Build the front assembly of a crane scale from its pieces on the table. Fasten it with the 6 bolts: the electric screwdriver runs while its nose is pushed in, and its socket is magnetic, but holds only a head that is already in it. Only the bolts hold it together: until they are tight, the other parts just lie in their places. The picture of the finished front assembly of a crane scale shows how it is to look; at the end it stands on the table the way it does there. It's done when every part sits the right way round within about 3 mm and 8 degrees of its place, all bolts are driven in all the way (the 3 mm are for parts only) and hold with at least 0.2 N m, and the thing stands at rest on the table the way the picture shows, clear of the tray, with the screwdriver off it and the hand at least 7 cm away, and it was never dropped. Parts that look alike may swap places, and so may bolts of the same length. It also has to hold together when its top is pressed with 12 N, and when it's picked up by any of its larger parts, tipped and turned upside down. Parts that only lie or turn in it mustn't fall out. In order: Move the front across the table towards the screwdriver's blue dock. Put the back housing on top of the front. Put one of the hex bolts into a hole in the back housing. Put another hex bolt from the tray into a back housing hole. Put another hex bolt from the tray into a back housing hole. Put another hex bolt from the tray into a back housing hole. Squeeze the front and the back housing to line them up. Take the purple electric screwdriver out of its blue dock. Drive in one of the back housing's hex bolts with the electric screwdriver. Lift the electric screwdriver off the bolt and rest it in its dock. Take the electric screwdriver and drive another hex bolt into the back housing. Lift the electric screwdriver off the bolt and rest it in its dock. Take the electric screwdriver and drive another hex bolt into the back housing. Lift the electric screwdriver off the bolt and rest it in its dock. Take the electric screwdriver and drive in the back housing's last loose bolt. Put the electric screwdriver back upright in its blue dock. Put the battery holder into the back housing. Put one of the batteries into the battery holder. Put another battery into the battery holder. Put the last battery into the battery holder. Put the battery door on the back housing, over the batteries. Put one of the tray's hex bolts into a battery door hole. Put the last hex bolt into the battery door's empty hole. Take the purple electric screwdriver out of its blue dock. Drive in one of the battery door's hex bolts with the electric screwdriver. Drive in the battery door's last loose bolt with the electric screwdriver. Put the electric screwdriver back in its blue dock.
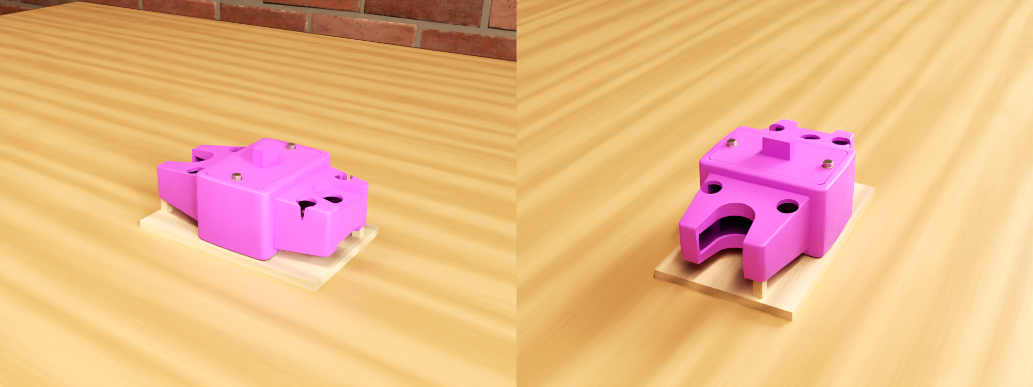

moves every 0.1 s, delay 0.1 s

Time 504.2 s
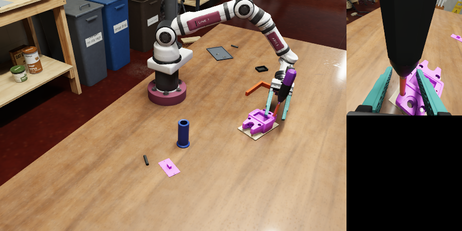C538 R594681477468553421406490532050

hold
hold
hold
R500501500
R499504500
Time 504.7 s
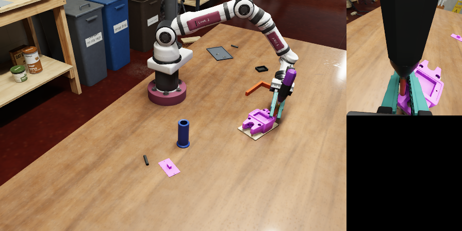C538 R594681477468553422406489532015

R499506500500499500485
hold
hold
hold
hold
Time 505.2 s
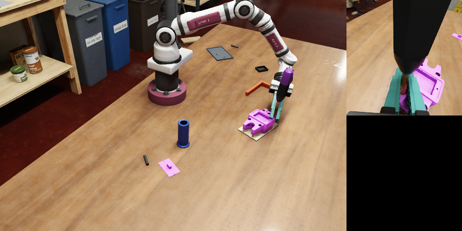C538 R594683477469553421405490531010

R500501500500500500500
hold
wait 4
R500501500502500499500
R500501500504500499500
R500501500505500499500
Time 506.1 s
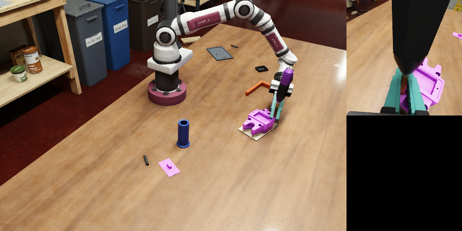C538 R594683477469554422405490531010

R500500500506500498500
R500500500506500498500
R500500500506500498500
R500501500506500497500
R500501500506500497500
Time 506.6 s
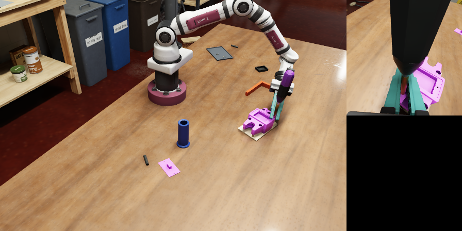C538 R593683477470561427405489530010

R500501500506501498500
R500499500505501498500
R499495500
R500490500
R501484500
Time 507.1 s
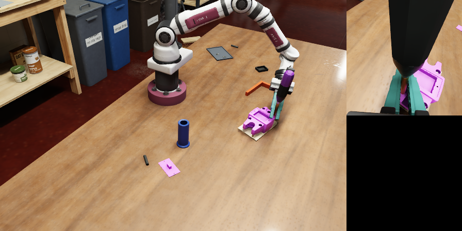C538 R593681477471566430405490530010

R501483500
R500486499
R500490499
hold
hold
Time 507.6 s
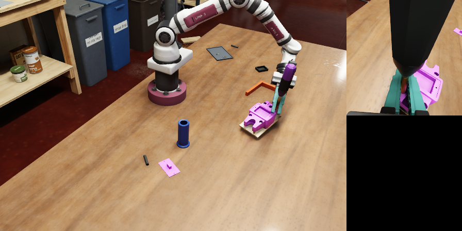C538 R593675476471566431405490530010

hold
hold
hold
hold
hold
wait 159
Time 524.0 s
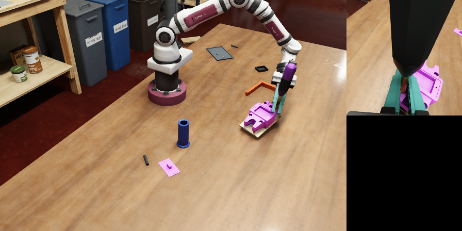C538 R593675476471566431405490530010

hold
hold
hold
hold
hold
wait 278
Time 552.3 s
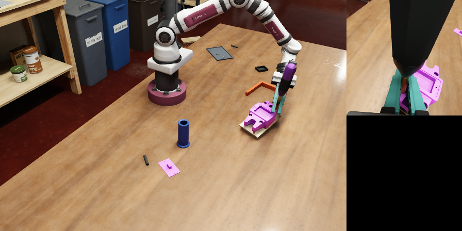C538 R593675476471566431405490530010

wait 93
R500500500
R500503500
R500505501
R501505501
R501504501499500500500
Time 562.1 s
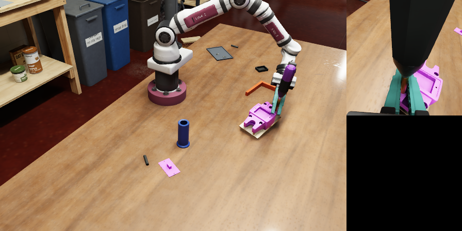C538 R593677476471566431405490530010

R500502501498500500500
R500500502497500501500
R500500502
R501500502498500501500
R500500502497501500500
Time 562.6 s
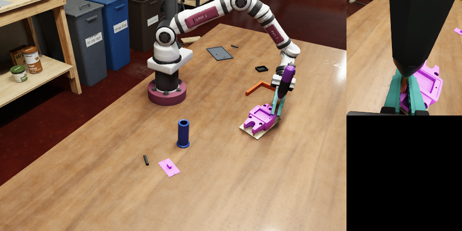C538 R594678477471564429405490530010

R500500502497501500500
R500500502498500500500
R500500502498500501500
R500501502498500501500
R501501502498500500500
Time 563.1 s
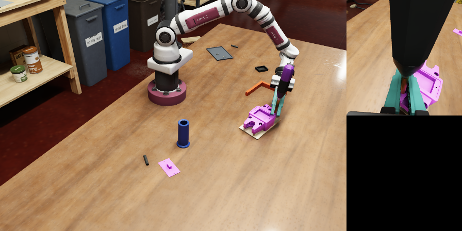C538 R594679478470560426405492531010

R501500502497500500500
R500500502497500500500
R500500501498500500500
R500500501498500500500
R501501501498500499500
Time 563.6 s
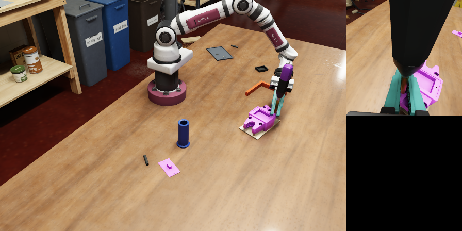C538 R594680479470557423405493532010

R501501501498500500500
R501501501498499500500
R501501502498499500500
R501501502498500500500
R501501501498500500500
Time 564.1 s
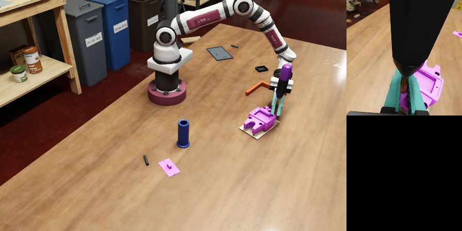C538 R594681479471553421405495531010

R501501501498499500500
R501501501498499500500
R501501502497500500500
R501501502
R501501501498499501500
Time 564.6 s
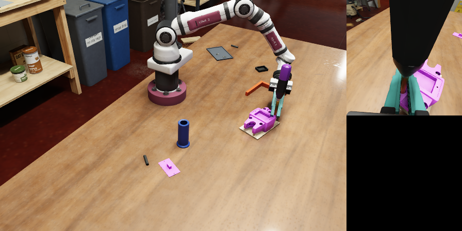C538 R595682480471550418405496531010

hold
R500500501499500500500
hold
hold
hold
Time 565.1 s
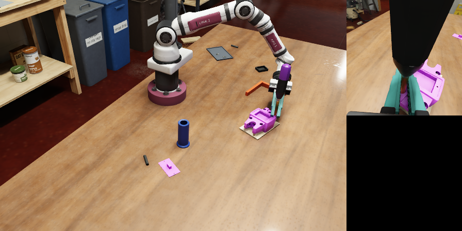C538 R595682480471547417405496531010

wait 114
R500500500500500500509
hold
hold
hold
hold
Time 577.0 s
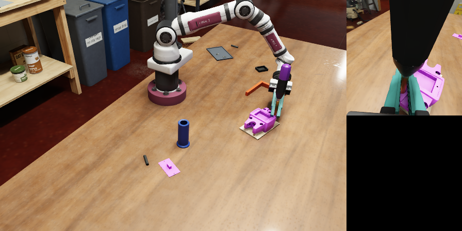C538 R595682480471548417405496531010

R500500500500500500509
R500501500
hold
R500502500
R500502500
R500502500
R500502500
R500502500
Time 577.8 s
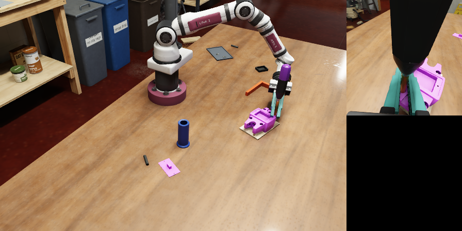C538 R595683480471548417405496531011

R500502499
hold
R500501500
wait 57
R500501500500500500490
hold
hold
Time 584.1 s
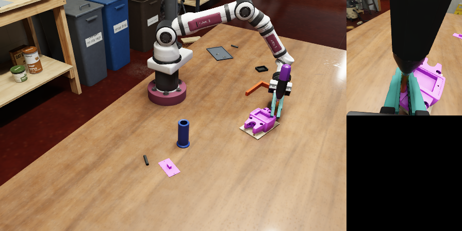C538 R595683480471547417405496531010

hold
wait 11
R500501500502500499500
R500501499503500499500
R500501499505500498500
R500501500506500498500
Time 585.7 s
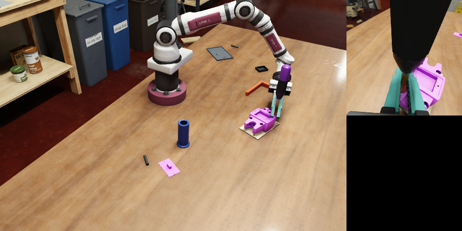C538 R595683480472551418405496531010

R500501500506500498500
R500501500506500498500
R500501500506500498500
R500501500505500498500
R500501500503500499500
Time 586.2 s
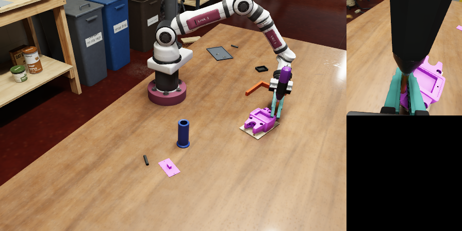C538 R595683480474559424405496530010

R500501500502500499500
R500501500502500499500
hold
hold
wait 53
R499497500
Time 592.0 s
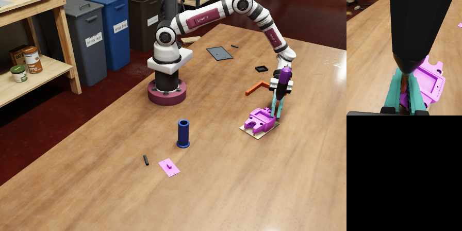C538 R595683480474561425405497530010

R499493500
R500487499
R500483499
R500483499
R500487499
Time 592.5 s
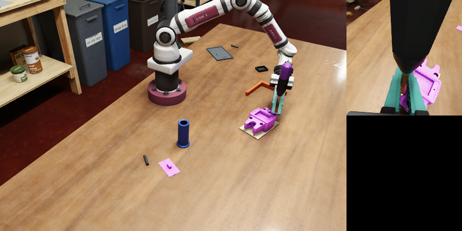C538 R595678479475562425405497530010

R500492500
hold
hold
R500499500
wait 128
R499497500
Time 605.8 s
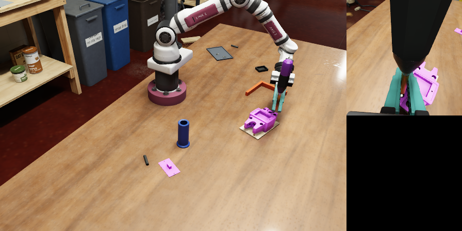C538 R595675479474561425405497530010

R495492499500501500500
R486487497499503501500
R473485493498506501500
R461484489498508501500
R453483487497510502500
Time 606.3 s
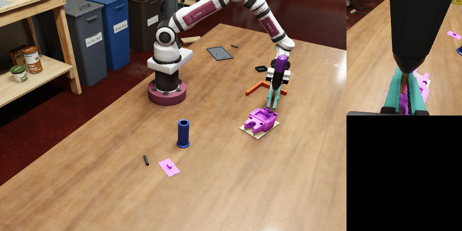C538 R587670477471560426406497535010

R449483486497511503500
R447485485497512503500
R447486485497512503500
R447487486497512503500
R446488486497512503500
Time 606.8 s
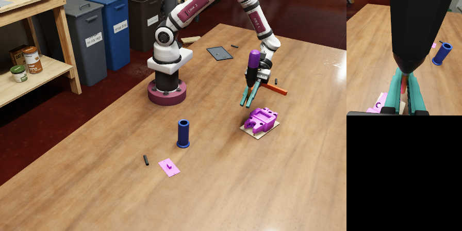C538 R560662470455556430415497552010

R446490486497512503500
R446493486497512503500
R445495487497512504500
R445496487497512504500
R446497487497512503500
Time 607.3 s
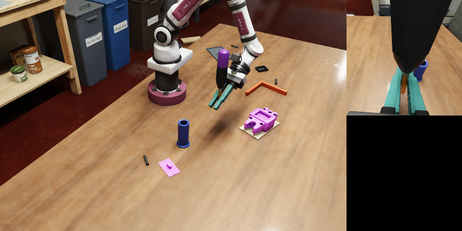C538 R531659463440552439428496569010

R446500487497512503500
R446503487497511504500
R453507489496509506500
R472513493494506509500
R489517497492503511500
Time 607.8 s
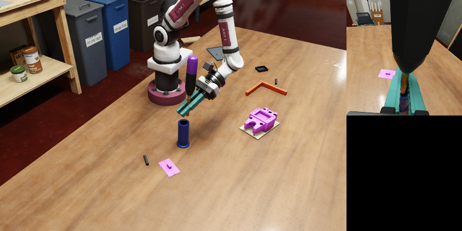C538 R505661456426544449442496582010

R497516500492501512500
R500513501493500511500
R501509501494499509500
R501507501494499509500
R501505500494500509500
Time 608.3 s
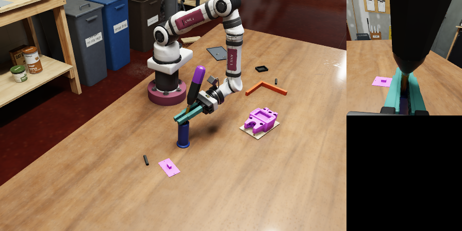C538 R504669456418517445444496583010

R501503500494500508500
R500502501496500507500
R500502501497500506500
R501501500497500504500
R501500500498500502500
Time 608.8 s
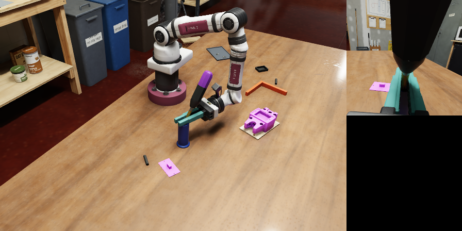C538 R504670456417502445445496583010

hold
hold
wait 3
R500501500500500500515
R500501500500500500505
hold
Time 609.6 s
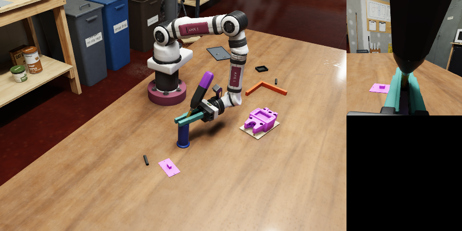C538 R504670456417499445445497583010

hold
R500500500500500500529
hold
hold
hold
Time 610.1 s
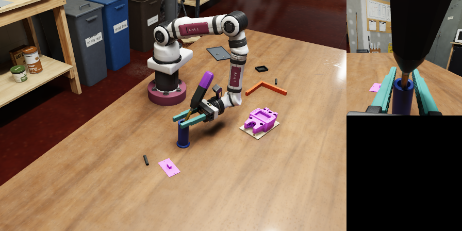C538 R504670456417500445445497583044

hold
hold
R502497501500500500515
R504493503500500501500
R508486506499500502532
R513479509498500502500
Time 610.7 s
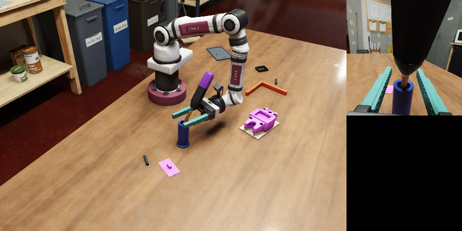C538 R506667458417498445445496583067

R518474512498500502500
R523472515499500502500
R524473516
R521476514
R516481511
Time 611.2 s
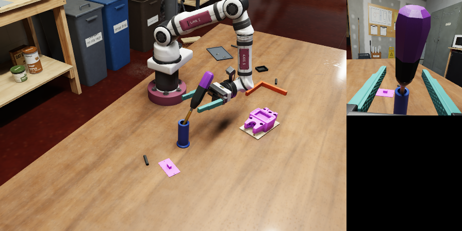C538 R517653465417496444445496583076

R511487508
R507492505
hold
hold
hold
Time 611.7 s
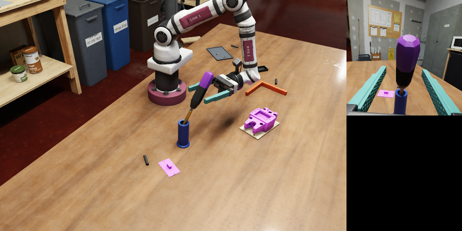C538 R520650467417496445445496583076

hold
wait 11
R500500500500500500476
R500500500500499500500
R500500500501498500470
R500499500502498500500
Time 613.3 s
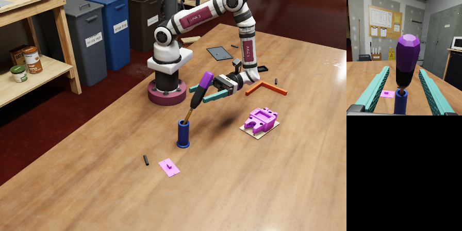C538 R520650467417496444444496583056

R500499500502498500500
hold
hold
R500500500500500500460
R500500500500500500460
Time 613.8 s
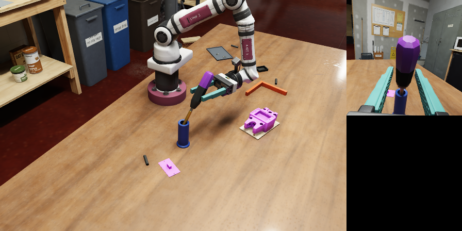C538 R520649467419497442442494581039

R500500500500500501468
hold
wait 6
R499500500500500500500
R498499499501500498500
R496498497502501496500
